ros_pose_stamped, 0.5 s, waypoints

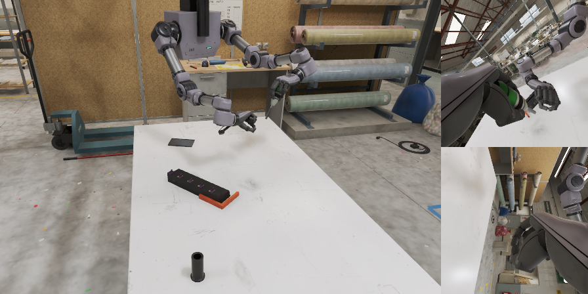R 611 -24 217, 53 64 -56, -63 74 25, 0, tips 15 40 108, 21 51 110, 5 44 67, -12 41 59, -27 39 54. L 650 50 382, -5 -43 -90, 7 90 -44, 29, tips 15 -20 124, 22 -64 125, 5 -64 124, -12 -43 56, -28 -40 51. Base. Camera 1629 -1036 831, -71 55 -45, 60 80 2
right_pose: {position: {x: 0.6113, y: -0.0242, z: 0.2174}, orientation: {x: -0.249, y: 0.847, z: 0.262, w: 0.391}}
right_gripper: {position: 0.0000}
right_thumb: {thumb_x: 0.0150, thumb_y: 0.0405, thumb_z: 0.1082}
right_index: {index_x: 0.0212, index_y: 0.0511, index_z: 0.1098}
right_middle: {middle_x: 0.0050, middle_y: 0.0436, middle_z: 0.0670}
right_ring: {ring_x: -0.0116, ring_y: 0.0414, ring_z: 0.0594}
right_little: {little_x: -0.0274, little_y: 0.0389, little_z: 0.0538}
left_pose: {position: {x: 0.6497, y: 0.0495, z: 0.3822}, orientation: {x: -0.041, y: -0.974, z: 0.223, w: 0.016}}
left_gripper: {position: 0.0288}
left_thumb: {thumb_x: 0.0148, thumb_y: -0.0203, thumb_z: 0.1241}
left_index: {index_x: 0.0220, index_y: -0.0643, index_z: 0.1249}
left_middle: {middle_x: 0.0050, middle_y: -0.0638, middle_z: 0.1243}
left_ring: {ring_x: -0.0118, ring_y: -0.0426, ring_z: 0.0557}
left_little: {little_x: -0.0277, little_y: -0.0398, little_z: 0.0510}
base: {forward: 0.0000, left: 0.0000, turn_left: 0.000}

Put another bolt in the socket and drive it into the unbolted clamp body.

right_pose: {position: {x: 0.6447, y: -0.0047, z: 0.2526}, orientation: {x: -0.257, y: 0.830, z: 0.271, w: 0.415}}
right_gripper: {position: 0.0003}
right_thumb: {thumb_x: 0.0162, thumb_y: 0.0445, thumb_z: 0.1062}
right_index: {index_x: 0.0212, index_y: 0.0473, index_z: 0.1076}
right_middle: {middle_x: 0.0050, middle_y: 0.0436, middle_z: 0.0677}
right_ring: {ring_x: -0.0114, ring_y: 0.0415, ring_z: 0.0593}
right_little: {little_x: -0.0272, little_y: 0.0390, little_z: 0.0538}
left_pose: {position: {x: 0.6498, y: 0.0499, z: 0.3832}, orientation: {x: -0.042, y: -0.974, z: 0.223, w: 0.016}}
left_gripper: {position: 0.0137}
left_thumb: {thumb_x: 0.0187, thumb_y: -0.0534, thumb_z: 0.1140}
left_index: {index_x: 0.0210, index_y: -0.0435, index_z: 0.1169}
left_middle: {middle_x: 0.0050, middle_y: -0.0459, middle_z: 0.1153}
left_ring: {ring_x: -0.0116, ring_y: -0.0427, ring_z: 0.0556}
left_little: {little_x: -0.0275, little_y: -0.0399, little_z: 0.0509}
base: {forward: 0.0000, left: -0.0001, turn_left: 0.000}
